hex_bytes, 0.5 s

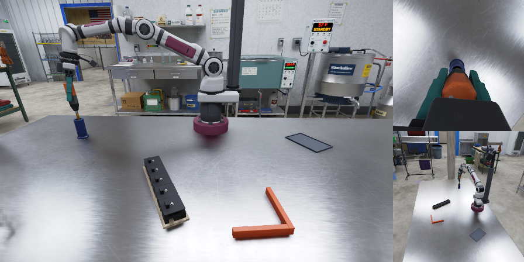R -528 193 805, -21 97 -10, -43 0 90, 33. Camera 1137, 0 40 92, 100 1 0

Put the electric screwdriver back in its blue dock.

78D8019BC800800800FFF
